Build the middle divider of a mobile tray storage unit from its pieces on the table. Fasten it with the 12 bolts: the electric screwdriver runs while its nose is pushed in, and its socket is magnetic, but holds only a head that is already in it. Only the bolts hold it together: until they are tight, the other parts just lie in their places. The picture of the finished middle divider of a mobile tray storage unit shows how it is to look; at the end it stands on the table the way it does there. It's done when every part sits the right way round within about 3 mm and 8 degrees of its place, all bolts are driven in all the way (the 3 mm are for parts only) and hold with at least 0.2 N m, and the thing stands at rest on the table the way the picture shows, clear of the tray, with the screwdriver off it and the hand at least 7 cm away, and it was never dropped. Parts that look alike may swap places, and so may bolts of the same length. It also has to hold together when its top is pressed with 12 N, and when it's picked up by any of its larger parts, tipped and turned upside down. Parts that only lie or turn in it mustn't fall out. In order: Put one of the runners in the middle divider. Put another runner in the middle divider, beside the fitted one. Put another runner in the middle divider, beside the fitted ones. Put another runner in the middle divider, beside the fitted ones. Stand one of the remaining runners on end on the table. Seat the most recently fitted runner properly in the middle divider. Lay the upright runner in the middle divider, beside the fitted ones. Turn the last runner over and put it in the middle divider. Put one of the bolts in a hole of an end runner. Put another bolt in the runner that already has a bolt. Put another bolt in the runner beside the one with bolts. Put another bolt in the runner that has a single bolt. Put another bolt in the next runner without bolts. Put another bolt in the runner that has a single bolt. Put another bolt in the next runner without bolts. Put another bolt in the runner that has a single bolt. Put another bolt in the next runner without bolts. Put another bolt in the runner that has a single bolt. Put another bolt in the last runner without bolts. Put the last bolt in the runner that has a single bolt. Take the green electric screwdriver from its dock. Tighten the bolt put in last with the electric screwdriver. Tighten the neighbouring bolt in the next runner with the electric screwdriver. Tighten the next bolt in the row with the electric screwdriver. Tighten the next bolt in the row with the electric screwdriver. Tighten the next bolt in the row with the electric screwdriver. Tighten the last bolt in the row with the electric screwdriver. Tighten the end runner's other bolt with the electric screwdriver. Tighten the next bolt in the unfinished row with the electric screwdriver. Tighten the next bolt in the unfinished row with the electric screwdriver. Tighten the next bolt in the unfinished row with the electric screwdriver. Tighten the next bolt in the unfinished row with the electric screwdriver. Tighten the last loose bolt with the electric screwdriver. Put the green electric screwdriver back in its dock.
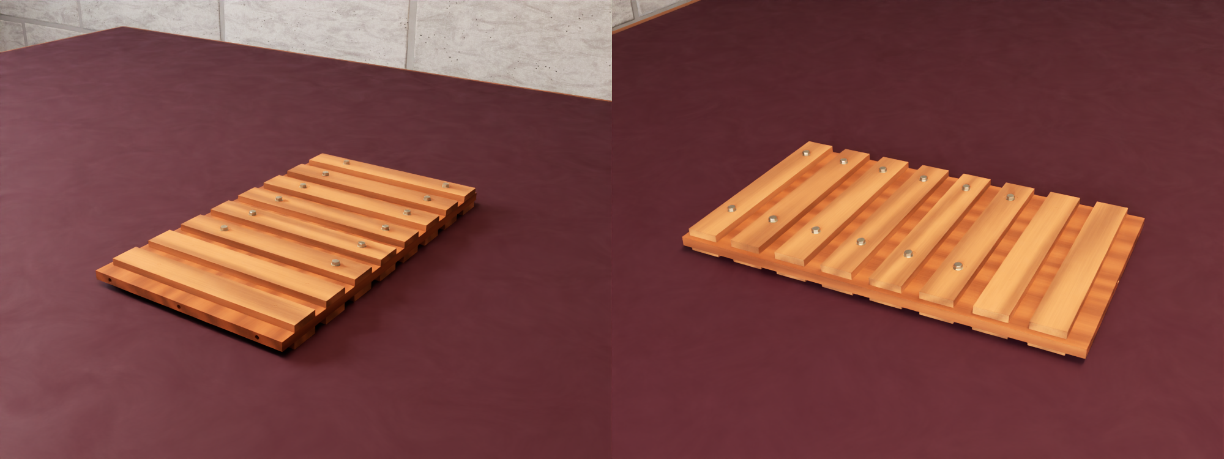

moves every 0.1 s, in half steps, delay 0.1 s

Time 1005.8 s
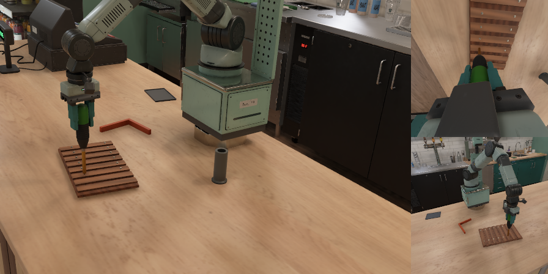C524 R423642568500600500576500564036e479536604

hold
hold
R500506500
hold
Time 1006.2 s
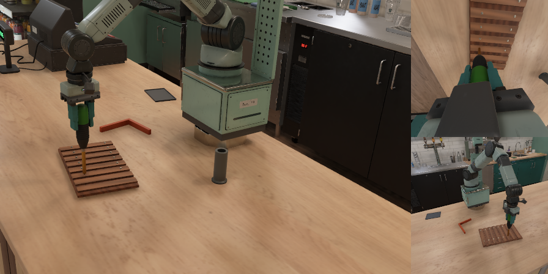C524 R423642568500600500576500564036e479536604

hold
R500508500
hold
R501506502
